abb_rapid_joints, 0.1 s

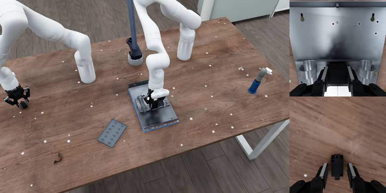R joints -47 42 40 117 -44 38 -41, 163 -714 38, 0 0 -100, -38 93 0, 37. L joints 75 52 53 95 -48 58 -4, 417 -21 60, 0 0 -100, -1 -100 0, 33. Camera 1131 -337 1096, -58 21 -78, 32 95 1
T_ROB_R: MoveAbsJ [-47.3,41.9,40.5,116.6,-44.2,38.0,-40.5], vmax, fine, tool0;
T_ROB_R: g_MoveTo 37.3;
T_ROB_L: MoveAbsJ [74.7,52.0,52.6,95.4,-48.1,57.7,-4.4], vmax, fine, tool0;
T_ROB_L: g_MoveTo 32.9;

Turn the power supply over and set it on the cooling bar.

T_ROB_R: MoveAbsJ [-47.7,42.0,40.0,116.7,-44.7,37.5,-39.9], vmax, fine, tool0;
T_ROB_L: MoveAbsJ [74.6,52.2,52.4,95.7,-48.4,57.3,-4.2], vmax, fine, tool0;
T_ROB_L: g_MoveTo 0.3;
